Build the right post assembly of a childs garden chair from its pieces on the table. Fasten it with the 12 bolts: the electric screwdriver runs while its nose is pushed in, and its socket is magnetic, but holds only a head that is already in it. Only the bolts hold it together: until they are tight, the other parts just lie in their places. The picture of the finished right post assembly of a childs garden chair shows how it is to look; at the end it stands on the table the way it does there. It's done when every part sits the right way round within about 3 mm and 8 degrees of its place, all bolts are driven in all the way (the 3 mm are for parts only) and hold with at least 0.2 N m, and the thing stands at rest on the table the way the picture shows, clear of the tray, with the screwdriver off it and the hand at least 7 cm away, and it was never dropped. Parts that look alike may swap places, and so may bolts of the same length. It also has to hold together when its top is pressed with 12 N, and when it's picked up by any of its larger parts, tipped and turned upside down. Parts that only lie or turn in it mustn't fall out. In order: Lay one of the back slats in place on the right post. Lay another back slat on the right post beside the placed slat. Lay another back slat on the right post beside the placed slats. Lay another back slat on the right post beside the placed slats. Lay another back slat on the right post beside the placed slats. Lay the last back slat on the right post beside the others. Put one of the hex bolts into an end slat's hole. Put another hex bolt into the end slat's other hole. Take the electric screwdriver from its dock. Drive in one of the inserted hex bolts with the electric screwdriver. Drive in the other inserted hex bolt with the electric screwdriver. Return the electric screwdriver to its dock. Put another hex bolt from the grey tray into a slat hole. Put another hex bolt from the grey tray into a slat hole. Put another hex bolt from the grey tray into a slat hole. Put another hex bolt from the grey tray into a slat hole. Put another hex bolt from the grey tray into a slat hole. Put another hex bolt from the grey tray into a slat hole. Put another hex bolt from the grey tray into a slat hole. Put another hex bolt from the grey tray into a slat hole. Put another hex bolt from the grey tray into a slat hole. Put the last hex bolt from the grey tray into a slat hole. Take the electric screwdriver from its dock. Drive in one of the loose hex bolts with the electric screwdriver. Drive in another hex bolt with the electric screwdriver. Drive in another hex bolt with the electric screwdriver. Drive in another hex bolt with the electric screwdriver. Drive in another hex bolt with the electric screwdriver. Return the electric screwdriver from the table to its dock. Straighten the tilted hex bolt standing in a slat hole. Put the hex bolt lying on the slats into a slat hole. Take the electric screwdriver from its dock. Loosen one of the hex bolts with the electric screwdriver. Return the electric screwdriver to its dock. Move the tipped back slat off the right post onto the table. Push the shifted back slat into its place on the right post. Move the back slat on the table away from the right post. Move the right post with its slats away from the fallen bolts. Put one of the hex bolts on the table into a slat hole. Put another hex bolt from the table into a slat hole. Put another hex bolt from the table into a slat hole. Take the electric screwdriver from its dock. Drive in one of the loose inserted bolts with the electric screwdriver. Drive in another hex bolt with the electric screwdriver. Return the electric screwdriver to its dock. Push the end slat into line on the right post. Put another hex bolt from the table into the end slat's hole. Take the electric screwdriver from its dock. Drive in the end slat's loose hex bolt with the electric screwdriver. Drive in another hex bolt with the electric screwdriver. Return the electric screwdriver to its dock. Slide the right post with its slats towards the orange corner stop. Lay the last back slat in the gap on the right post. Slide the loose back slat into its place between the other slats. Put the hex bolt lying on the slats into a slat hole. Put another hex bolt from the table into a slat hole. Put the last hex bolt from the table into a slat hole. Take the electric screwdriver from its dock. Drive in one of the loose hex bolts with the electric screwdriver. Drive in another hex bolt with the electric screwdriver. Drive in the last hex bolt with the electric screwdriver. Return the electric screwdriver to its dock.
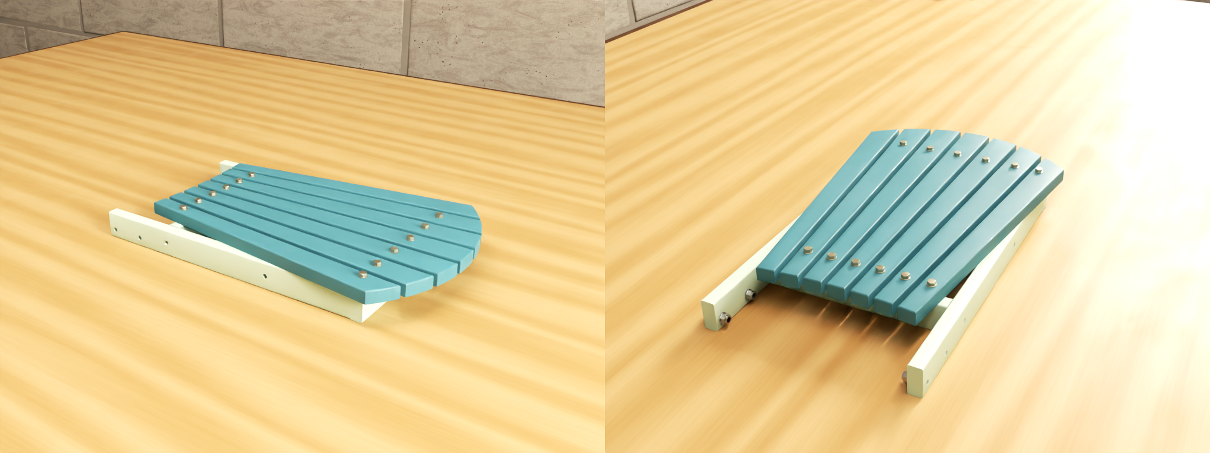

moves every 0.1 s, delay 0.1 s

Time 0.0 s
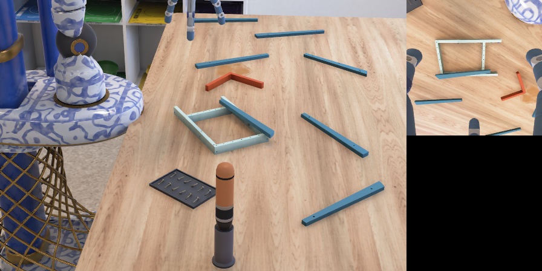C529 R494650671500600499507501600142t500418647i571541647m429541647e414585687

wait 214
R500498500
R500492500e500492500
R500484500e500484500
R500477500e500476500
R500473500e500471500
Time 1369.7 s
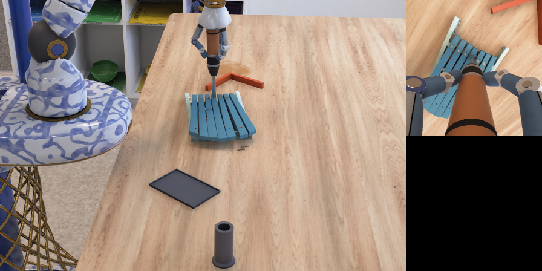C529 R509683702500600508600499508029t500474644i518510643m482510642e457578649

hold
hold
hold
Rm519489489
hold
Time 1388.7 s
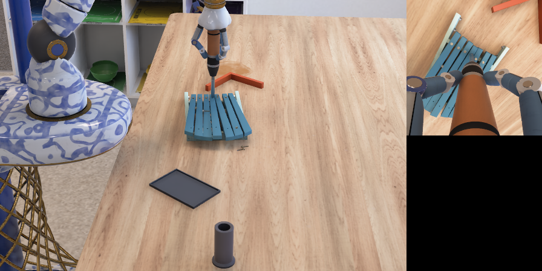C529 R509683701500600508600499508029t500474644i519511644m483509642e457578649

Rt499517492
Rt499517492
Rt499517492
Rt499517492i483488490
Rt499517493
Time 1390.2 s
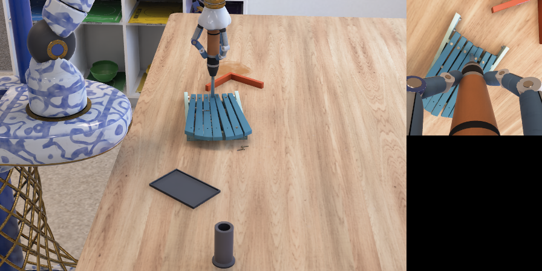C529 R509683701500600508600499508029t500474644i519511644m483509642e457578649

Rt499517493
Rt499517492
Rt499517492
Rt499517492
Rt499517493
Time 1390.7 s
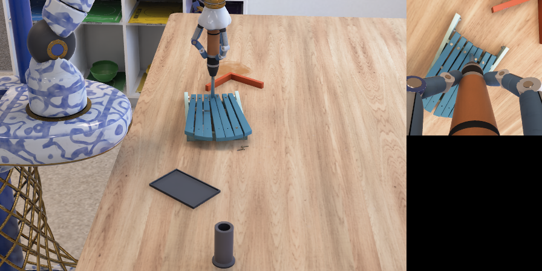C529 R509683701500600508600499508029t500474644i519511643m483509642e457578649

Rt499518493
Rt499518492m517491490
Rt499518492
Rt499518492i484488491
Rt499518492
Rt499518492
Rt499518492
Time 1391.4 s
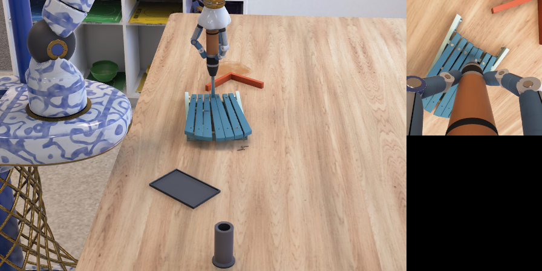C529 R508683701500600508600499508029t500473645i519510643m483508642e457578649

Rt499518492
Rt499518492
Rt499518492
Rt499518492
Rt499518492
Rt499518492
Rt499518492i484488490
Rt499518492
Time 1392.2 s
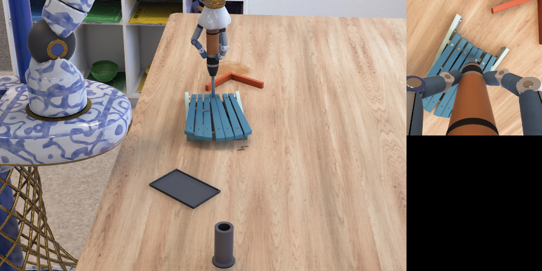C529 R508683701500600508600499508029t500473645i519510644m483509642e457578649

Rt499518492
Rt499518492
Rt499518492
Rt499518492
R500500502500499500500t499518492
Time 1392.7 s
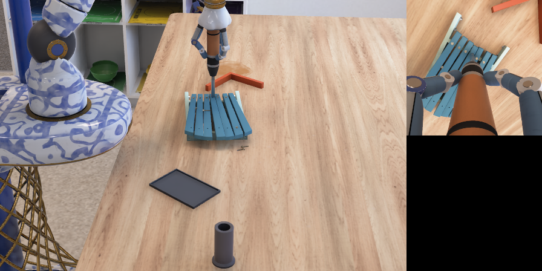C529 R509683701500600508600499508029t500473644i519510643m483509642e457578649

R500500501500493500500t499518492
R501500500500486500500t499518492
R501500501500482499500t499518492
R500500503499481499500t499518492
R500500502499481499500t499518492
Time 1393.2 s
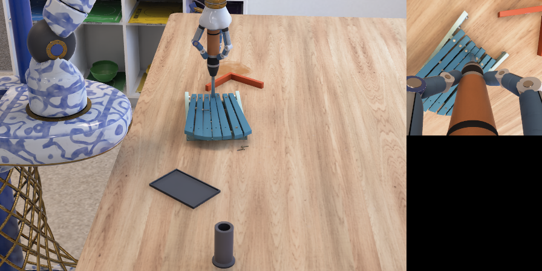C529 R509683701499600508596499528029t500474644i519511643m483509642e458579648

R500500502500481500500t499518492
R500500502500480500500t499518492
R500500502499480499500t499518492
R499500502499481499500t499518492
R499500502500481500500t499518492i485488491
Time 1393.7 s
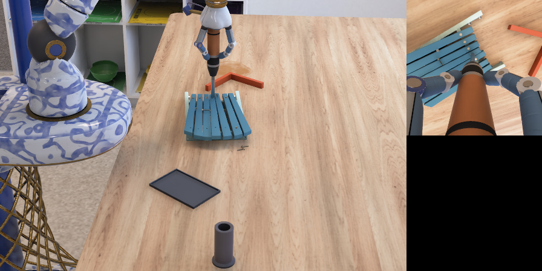C529 R509683702498600505578499562029t500473644i519510643m483509642e461580647

R500500502500481500500t499518492
R500500502500481499500t499518492
R499500503500481499500t499518492
R500500502500481500500t499519492
R501500502499480500500t499519492
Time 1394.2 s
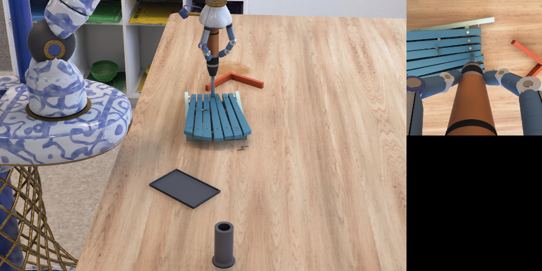C529 R508683702496600504553498585029t500473645i519509643m484509642e463581646

R500500502499480500500t499519492i484489491
R499500503500481499500t499519491i484490491
R499500502500481499500t499520491
R499500502500481499500t499520491
R499500502500481500500t499520491
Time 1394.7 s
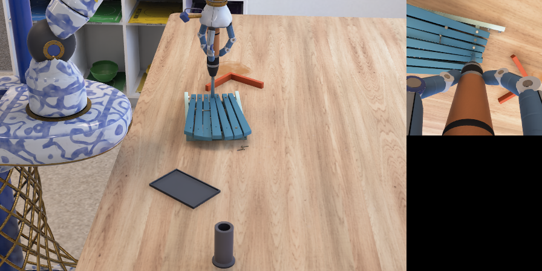C529 R508683702496600502524499597029t500473645i519509643m484509642e465583645

R499500502499481500500t499520491
R500500501499481499500t499520491
R500500501500487499500t499520491m515490491
Rt499520491
Rt499520491
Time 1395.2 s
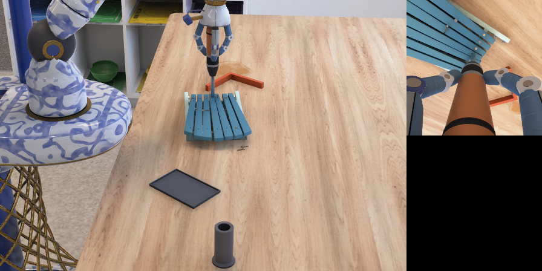C529 R508683703497600500495499600029t500473645i520509643m484509641e466583645

Rt499520491m514489491
Rt499520491
Rt499520491
Rt499520491
Rt499520491
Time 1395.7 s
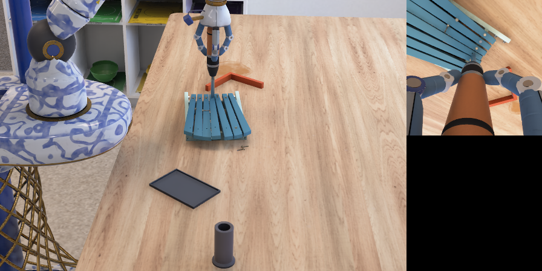C529 R508683703497600500495499600029t500473645i520510643m484508641e466583644

Rt499520491
Rt499520491
Rt499520491
Rt499520491
Rt499520491m514491492
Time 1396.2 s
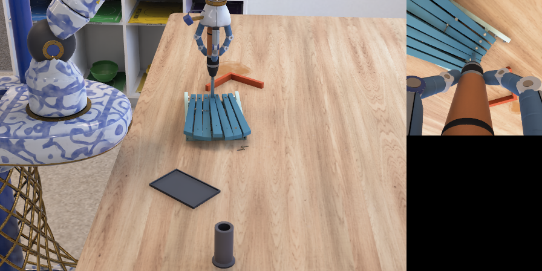C529 R508683703497600500495499600029t500472645i520510643m484507641e466583644

Rt499519492
Rt499520491
Rt499520491
Rt499520491
Rt499520491
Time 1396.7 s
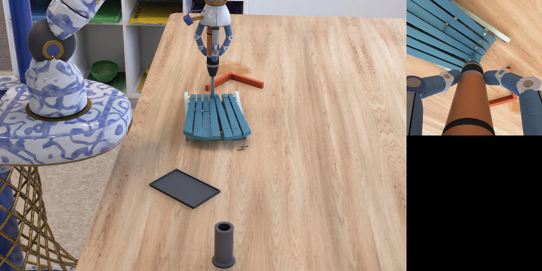C529 R508683703497600500495500600029t500472645i520510643m484507642e466583644

Rt499520491
Rt499519492
Rt499519492i484489491
Rt499520491
Rt499520491
